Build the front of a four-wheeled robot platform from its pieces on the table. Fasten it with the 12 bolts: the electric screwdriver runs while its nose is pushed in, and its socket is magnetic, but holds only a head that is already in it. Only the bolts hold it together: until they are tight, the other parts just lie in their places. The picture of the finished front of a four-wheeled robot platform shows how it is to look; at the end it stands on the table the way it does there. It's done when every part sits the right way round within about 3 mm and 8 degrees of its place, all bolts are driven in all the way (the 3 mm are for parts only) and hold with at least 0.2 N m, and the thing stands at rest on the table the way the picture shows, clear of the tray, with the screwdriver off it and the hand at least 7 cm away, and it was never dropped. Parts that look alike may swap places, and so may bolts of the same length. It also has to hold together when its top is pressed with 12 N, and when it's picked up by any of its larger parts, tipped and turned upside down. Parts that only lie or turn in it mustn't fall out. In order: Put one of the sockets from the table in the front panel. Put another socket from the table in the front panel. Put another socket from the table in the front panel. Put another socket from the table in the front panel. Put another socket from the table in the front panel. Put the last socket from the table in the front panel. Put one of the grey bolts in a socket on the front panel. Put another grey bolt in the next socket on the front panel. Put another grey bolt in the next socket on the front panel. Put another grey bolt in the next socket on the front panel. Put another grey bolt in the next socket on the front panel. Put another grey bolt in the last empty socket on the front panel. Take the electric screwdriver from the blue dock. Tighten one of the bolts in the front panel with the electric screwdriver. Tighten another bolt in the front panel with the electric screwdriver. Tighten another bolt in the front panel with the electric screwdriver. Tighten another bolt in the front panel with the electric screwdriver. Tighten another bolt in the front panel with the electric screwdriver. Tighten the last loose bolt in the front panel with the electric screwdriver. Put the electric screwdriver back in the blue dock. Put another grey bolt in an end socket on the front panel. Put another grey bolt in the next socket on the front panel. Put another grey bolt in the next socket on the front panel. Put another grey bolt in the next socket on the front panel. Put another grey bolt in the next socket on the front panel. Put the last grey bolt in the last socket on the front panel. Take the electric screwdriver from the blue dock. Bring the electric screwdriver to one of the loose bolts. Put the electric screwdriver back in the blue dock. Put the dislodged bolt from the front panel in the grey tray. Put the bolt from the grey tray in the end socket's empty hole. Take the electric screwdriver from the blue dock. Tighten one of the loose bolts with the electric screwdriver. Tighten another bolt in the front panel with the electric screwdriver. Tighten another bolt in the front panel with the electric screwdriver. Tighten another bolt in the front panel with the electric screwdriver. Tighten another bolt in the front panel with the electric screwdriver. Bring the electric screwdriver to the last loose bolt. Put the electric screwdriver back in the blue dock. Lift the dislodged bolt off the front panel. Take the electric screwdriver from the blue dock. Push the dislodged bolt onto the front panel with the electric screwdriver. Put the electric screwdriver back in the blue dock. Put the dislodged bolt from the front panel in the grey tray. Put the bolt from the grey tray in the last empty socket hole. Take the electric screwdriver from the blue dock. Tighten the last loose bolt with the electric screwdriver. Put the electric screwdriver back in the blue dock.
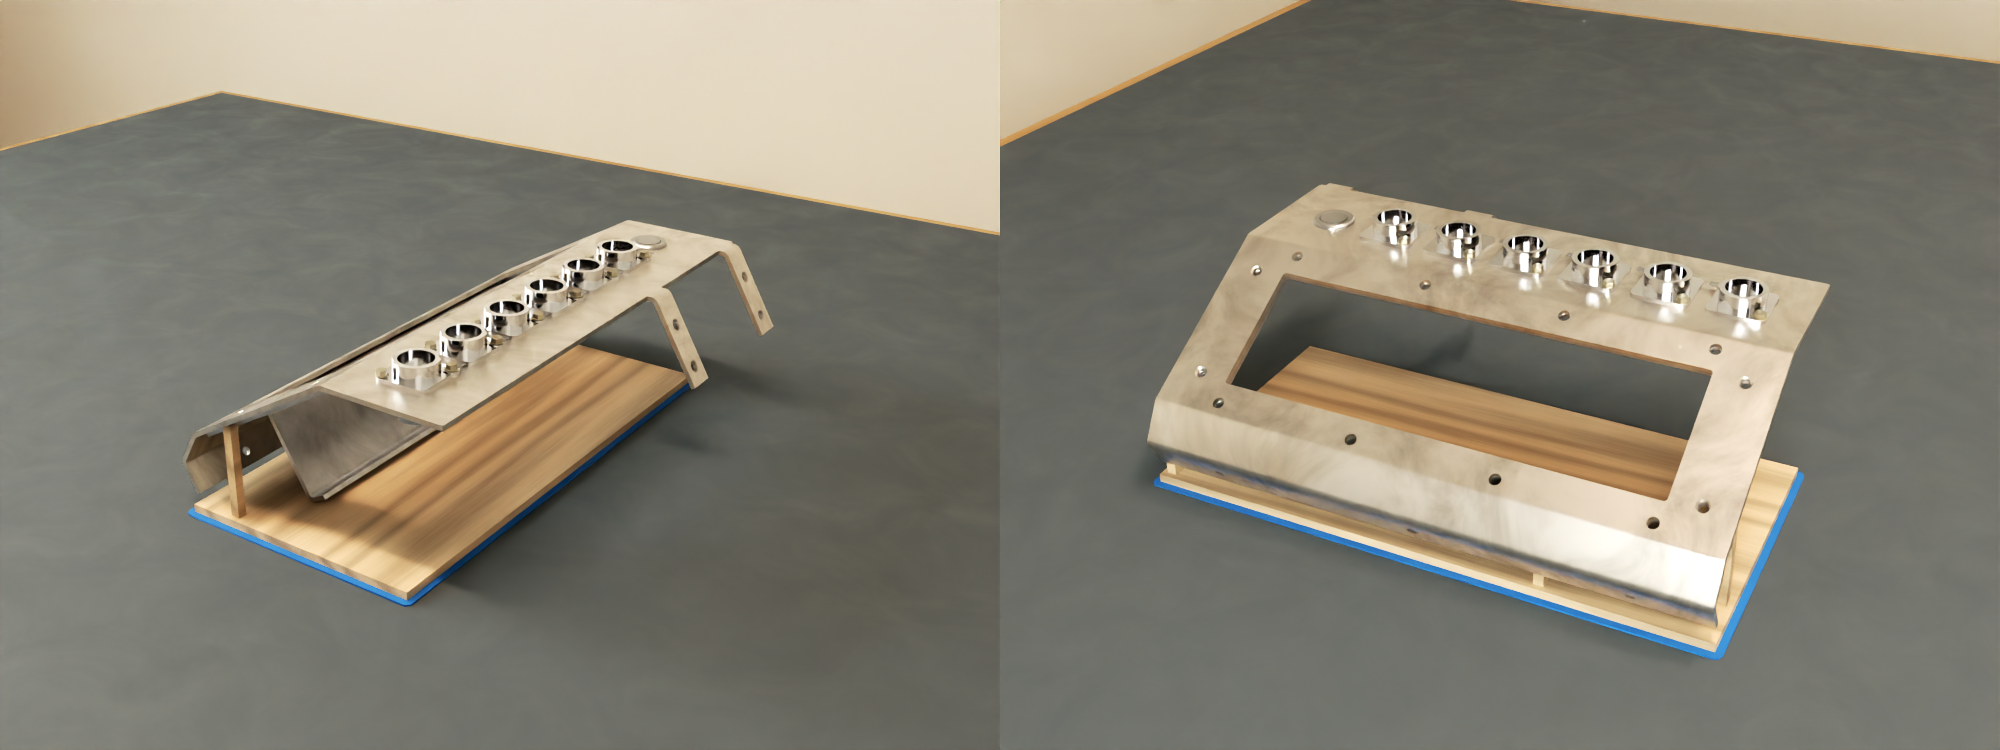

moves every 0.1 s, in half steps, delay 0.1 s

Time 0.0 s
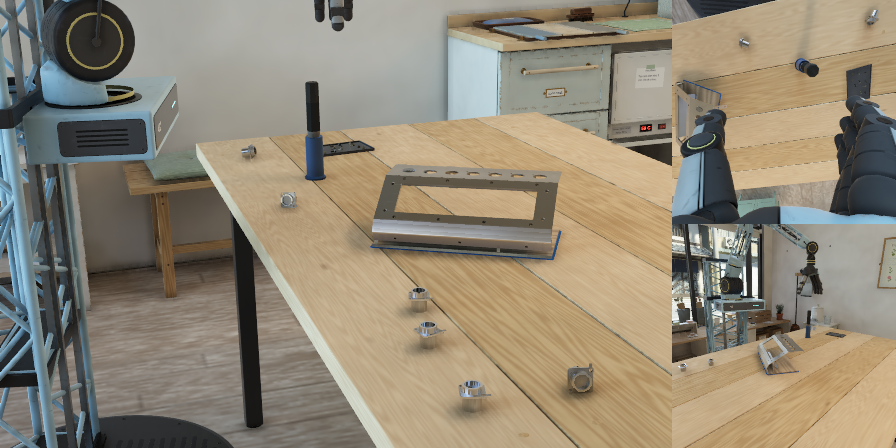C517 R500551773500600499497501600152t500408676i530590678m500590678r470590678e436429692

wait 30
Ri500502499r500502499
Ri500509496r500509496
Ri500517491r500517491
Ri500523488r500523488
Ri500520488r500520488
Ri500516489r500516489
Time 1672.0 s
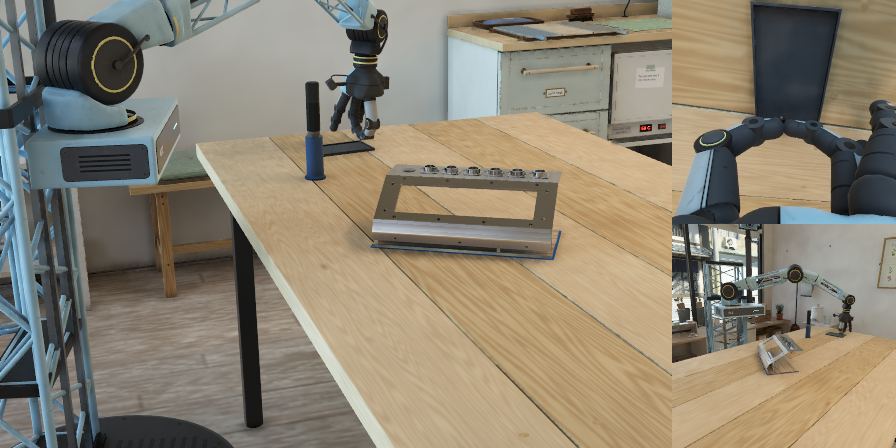C517 R515635857496600500464499593000t500488658i530614665m500509660r470615665e470520763

hold
hold
hold
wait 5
R498500499
R497502497
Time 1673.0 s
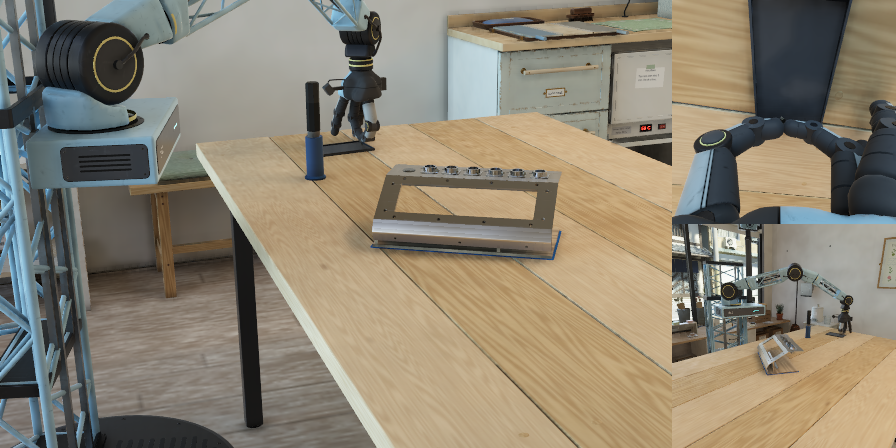C517 R515636857500600500464500593000t500488658i530614665m500509660r470614665e468518763

R497504497
R494504498
R494502498
R494500498
R496502499
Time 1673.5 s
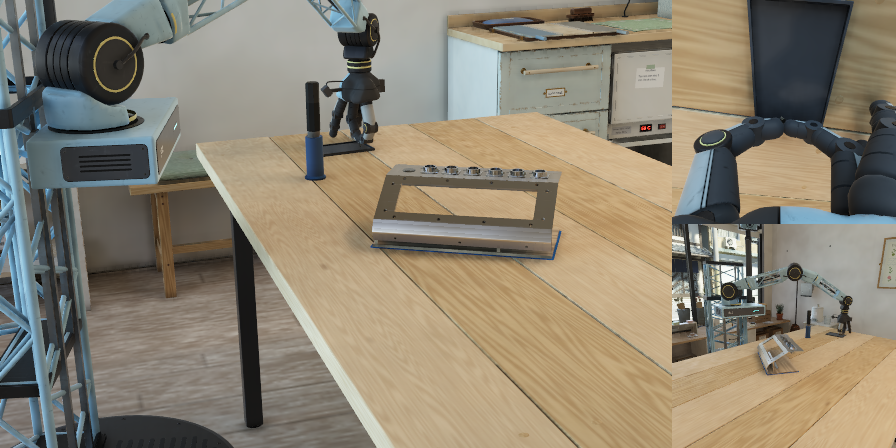C517 R514637857500600500464500593000t500488658i530614665m500509660r470614665e468517763

R496504499
R497504497m500499499
R497502497t500501500m500499500
R498500499t500497500i500505497m500504500r500504497
Rt500494500i500508494m500506500r500507494
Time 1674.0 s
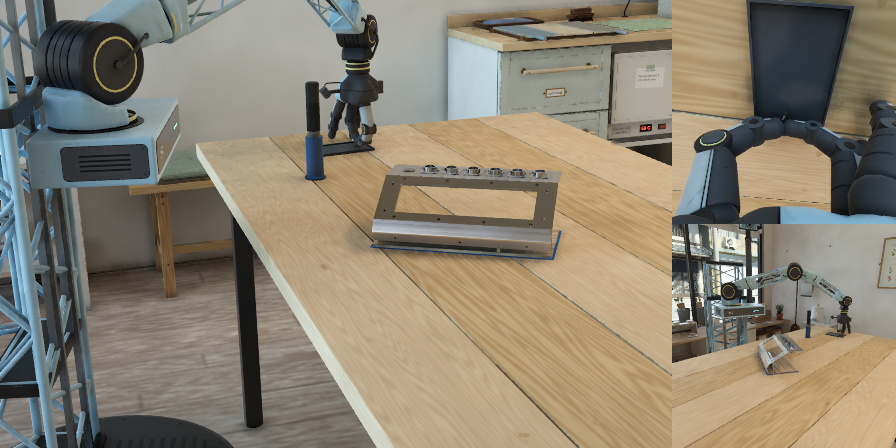C517 R513638856500600500464500593000t500488658i530614665m500509660r470615665e468517763

Rt500495500i500508494r500508493
Ri500505496r500506495
Ri500505496r500504497
Rr500503498
R500496500
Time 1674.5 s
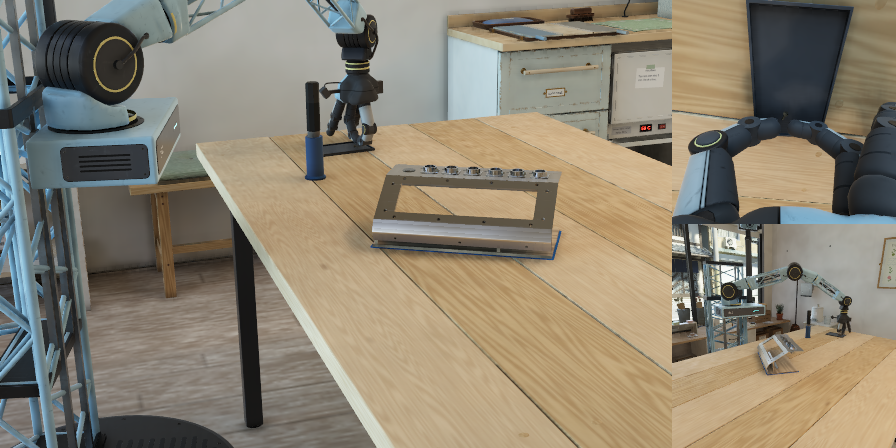C517 R513638856500600500464500593008t500483658i530622659m500515660r470623658e468517763

R501490498
R503484500
R509478502
R513478506
R520486507
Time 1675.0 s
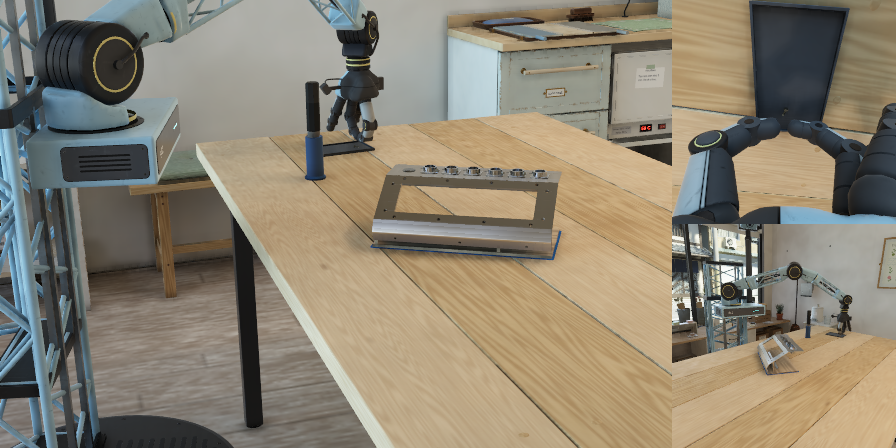C517 R514635857500600500464500593008t500483658i530624657m500515660r470625657e468516763

R526494509
R528498510
R528498510
R526496509
R525500508
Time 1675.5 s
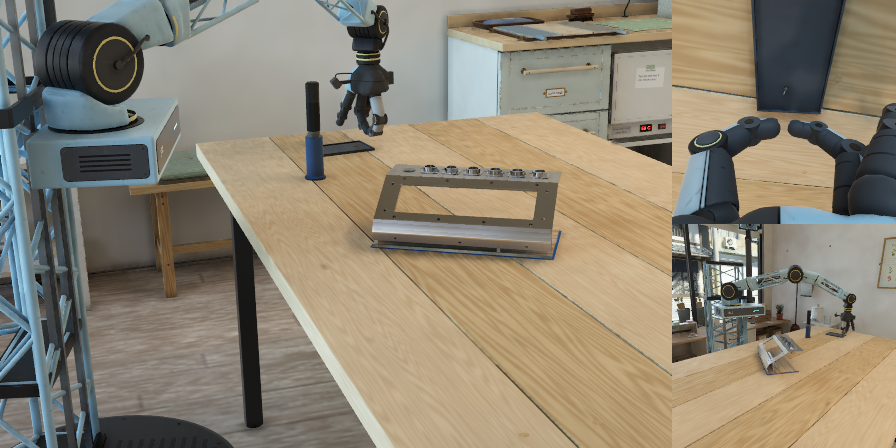C517 R521633859500600500464500593008t500483658i530624657m500515660r470625657e469522764

R518498507
R510500503
hold
hold
hold
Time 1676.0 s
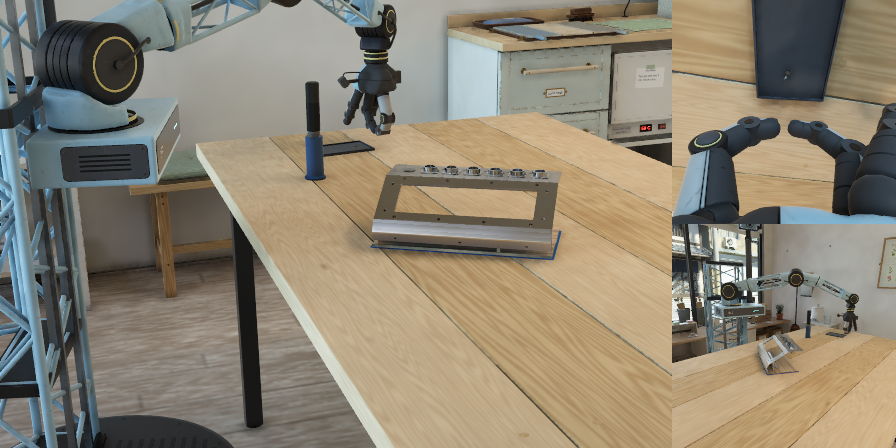C517 R525633861500600500464500593008t500483658i530624657m500515660r470625657e470527765

hold
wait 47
R488500495500506497500
R471504488502514494500
R453506484503524490500
R444508479504536485500
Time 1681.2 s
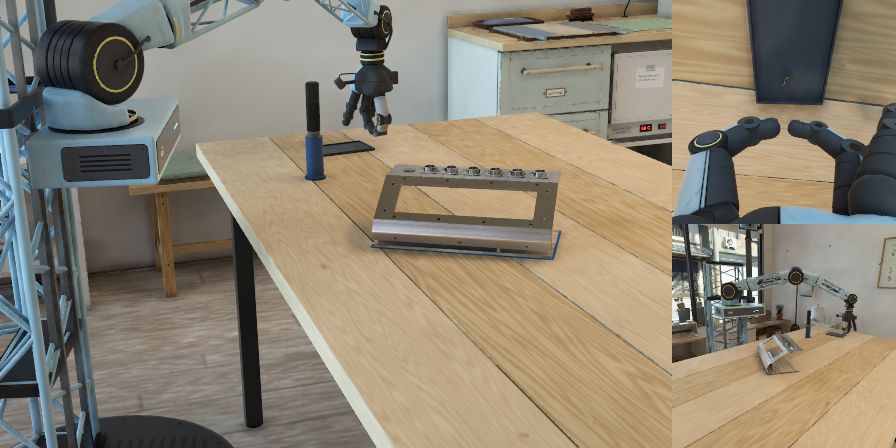C517 R522634860502600501469500595008t500483658i530624657m500515660r470625657e469522764

R446508481504536485500
R459504484503522490500e453452510
R476502491
R490502497
hold
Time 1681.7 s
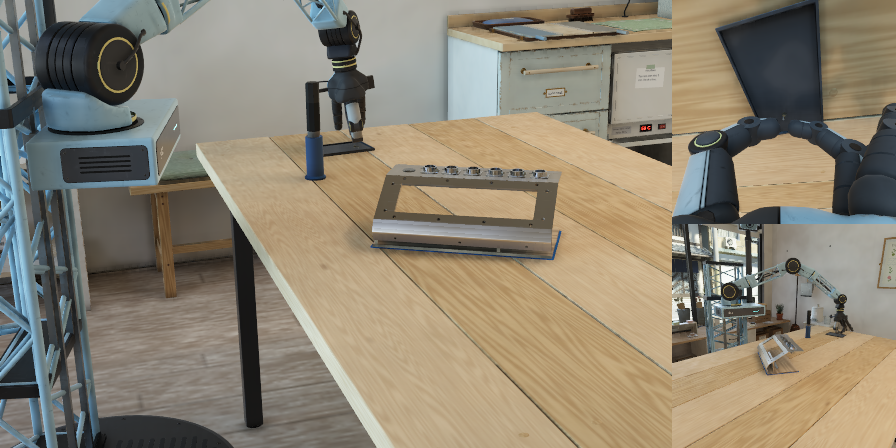C517 R510635855512599502492499600008t500483658i530624657m500515660r470625657e458506765

hold
hold
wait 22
Rt500501500m500499500
R498506499t500502499i500499501m500498499r500499501
R498516499i500497503r500497503
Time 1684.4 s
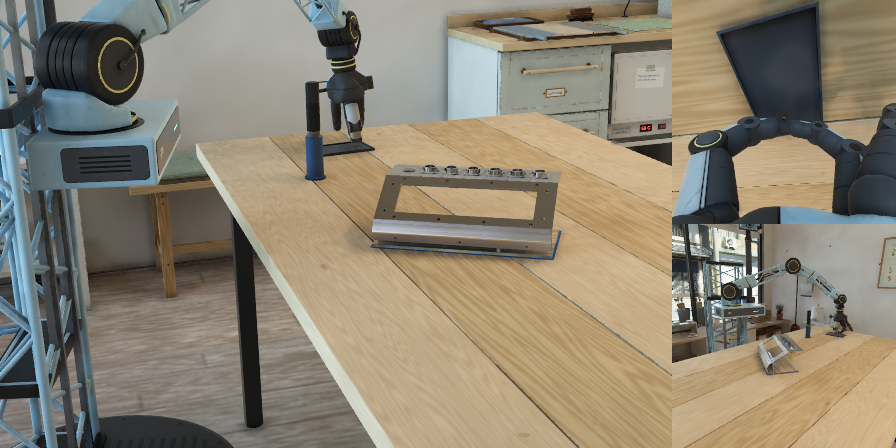C517 R510636855512599502491499600008t500483658i530624657m500515660r470625657e458506765

R500518500i500496504m500498499r500496504
R500512500r500496504
R500506500t500500501i500502498m500500501r500502498
R500504500i500505496
R500504500i500505496
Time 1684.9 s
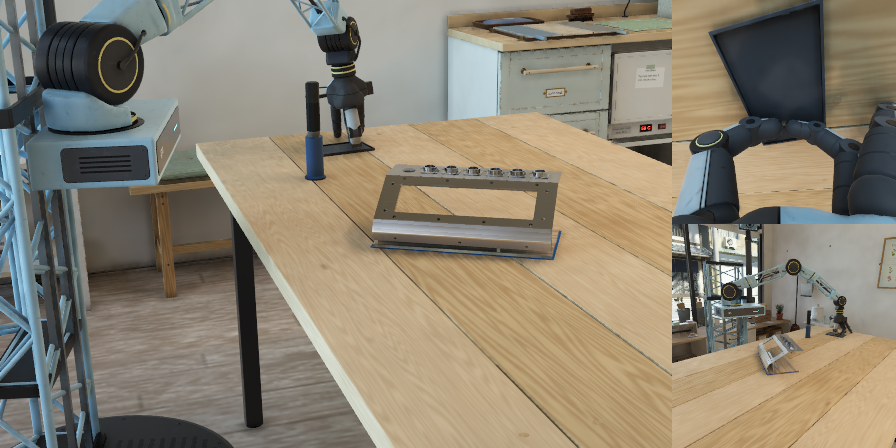C517 R510639855512599502491499600005t500485657i530620661m500513659r470621661e458509766

R500502500
hold
Ri500501499
R500500500i500502498
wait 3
Ri500503497
hold
Rt500502500i500502498m500497500
Rt500505500m500495500
Rm500495500
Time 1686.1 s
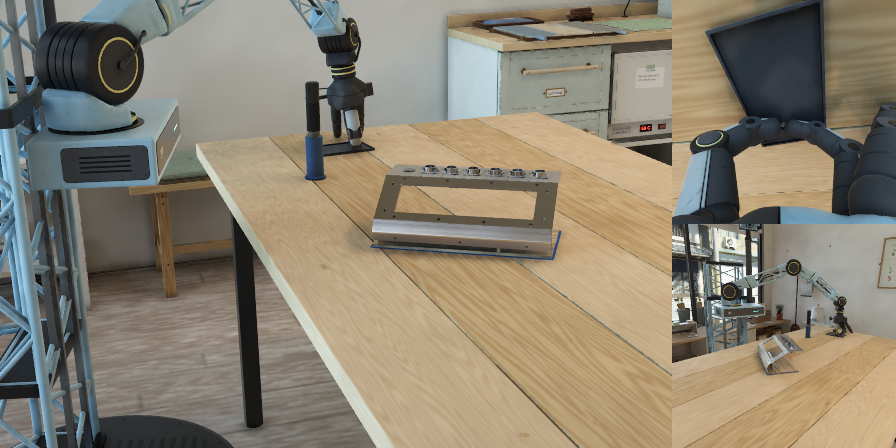C517 R510640856512599502491499600005t500485658i530622659m500513660r470625657e458509766

Rt500504500m500495500
Rt500500499i500502498m500498498r500499501
Ri500499500r500495504
Ri500499501r500494505
Ri500499500r500494505
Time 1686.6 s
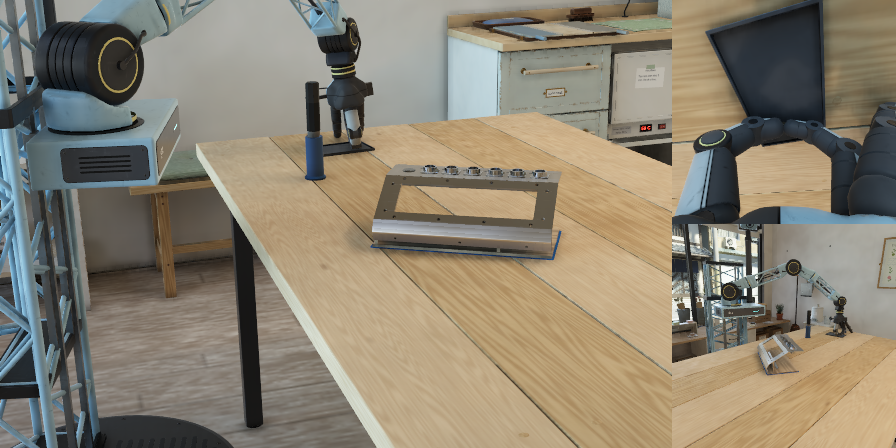C517 R510640856512599502491499600000t500487658i530620661m500510660r470623658e458509766

Rr500494504
Ri500499500m500498500r500495504
Ri500495504
Ri500496504
Ri500496504
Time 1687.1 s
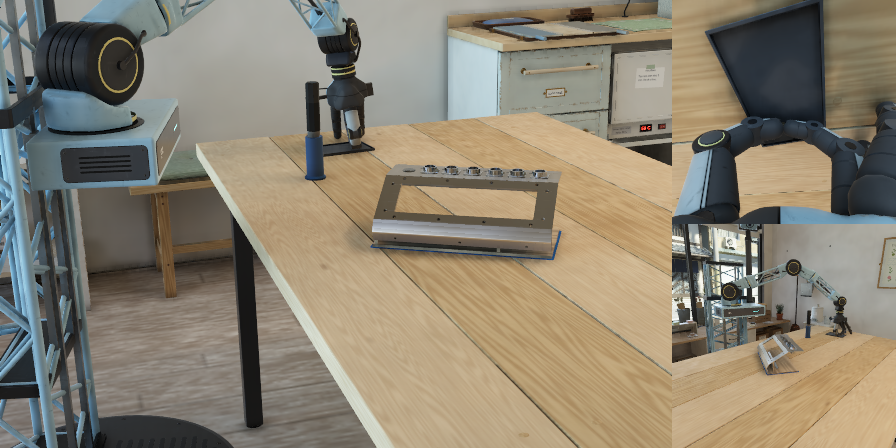C517 R510640856512599502491499600000t500487657i530618662m500510660r470615665e458509766

Rm500499499
Ri500501499
hold
Rt500501500
R500494500499498504500
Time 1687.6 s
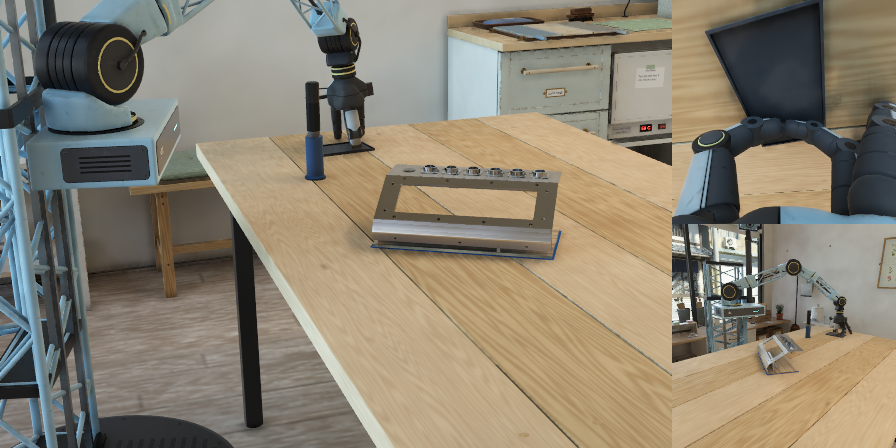C517 R510640856512599503491498600000t500487657i530617664m500510660r470614665e458509766

R503486500500492513500
R509482502501478527500
R515482504502468541500
R518492507501470543500
R516500508499476536500
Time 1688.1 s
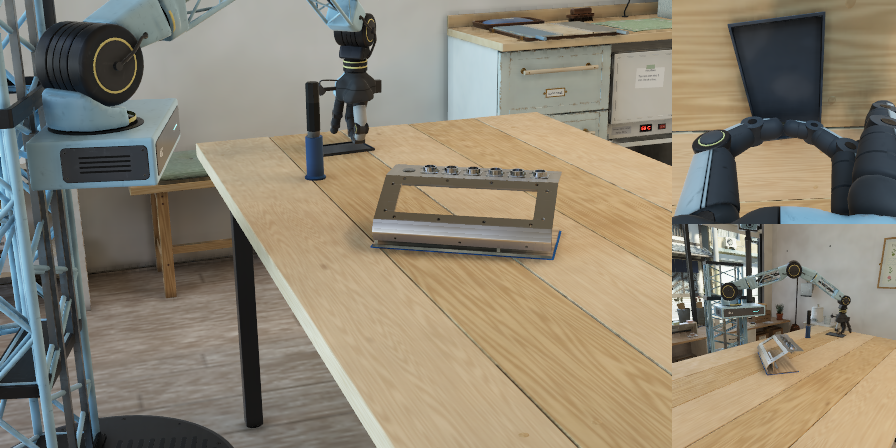C517 R511636856494600503477495597000t500487658i530616665m500510660r470614665e469515761

R512504510500480528500
R512508505500488518500
R509512502
R503508503
hold
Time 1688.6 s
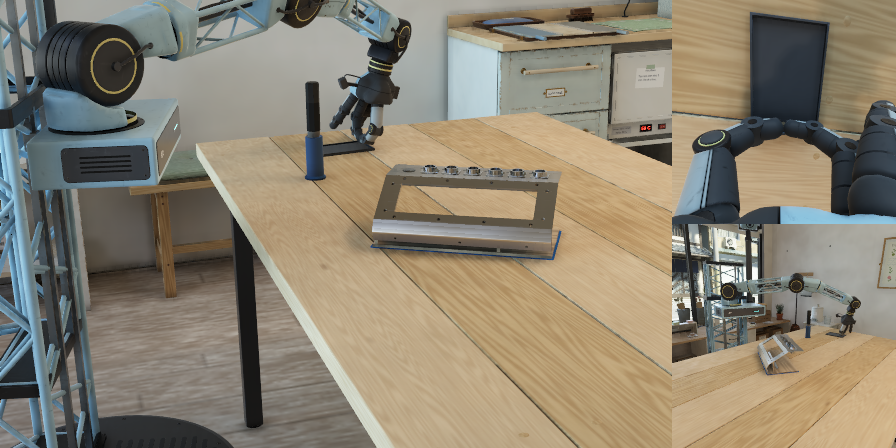C517 R514637858472596500465490593000t500487658i530615665m500510660r470614665e476538763

hold
hold
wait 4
Rt500502499m500498499r500499500
R500500500i500502498r500498501
R502502501r500498501
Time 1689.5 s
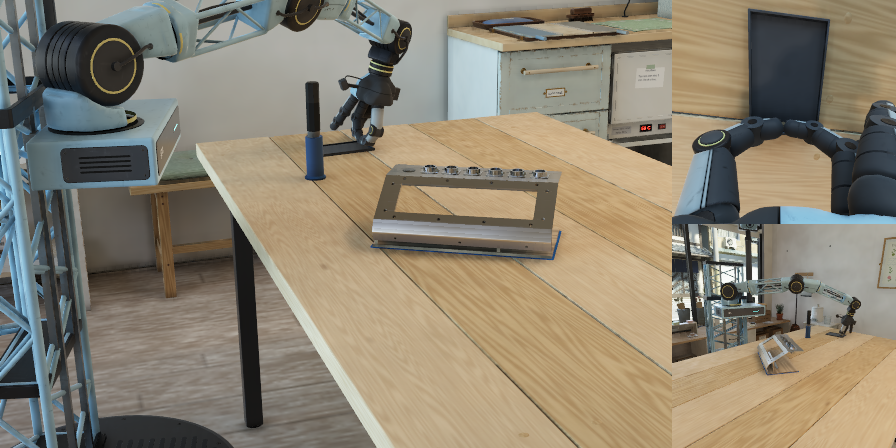C517 R514638858472596500465490593000t500487658i530615665m500510660r470614666e476539763

R503504500i500502498r500498501
R503504500
R504500501i500504497r500499501
R503500503r500499501
R503500503
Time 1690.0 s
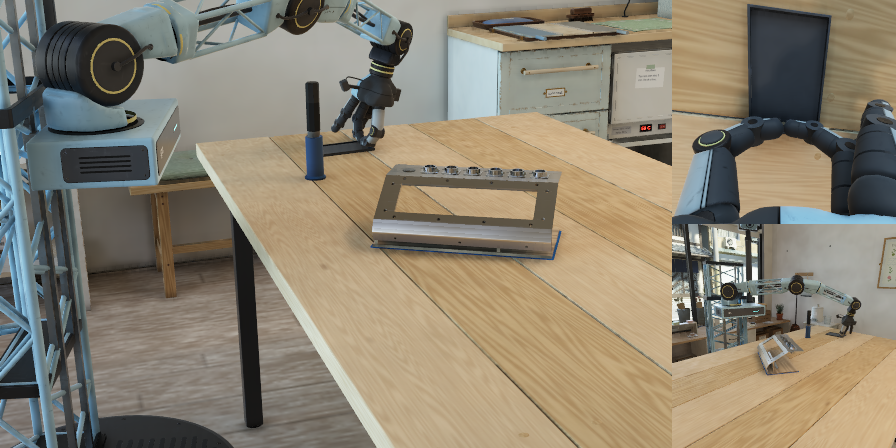C517 R515639858472596500465490593000t500487658i530612667m500510660r470611667e476541763

hold
R503496503
hold
R502498501
R502498501
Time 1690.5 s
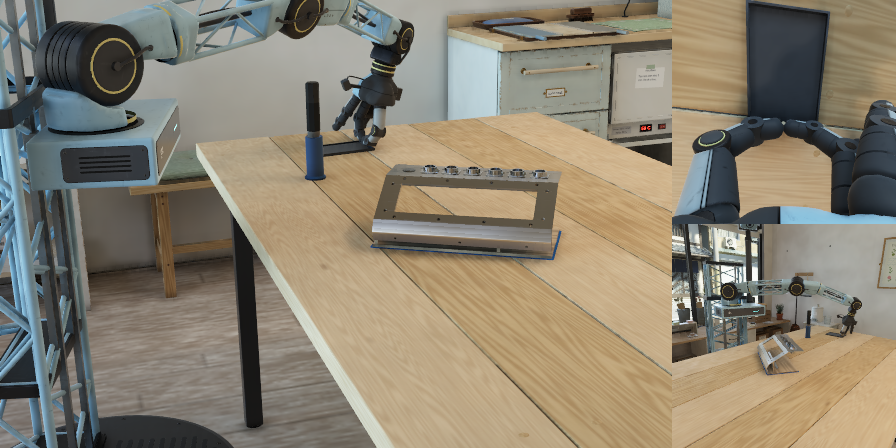C517 R516639859472596500465490593000t500487658i530615665m500510660r470611668e475543764

hold
R502498501
R502498501
hold
R502500501
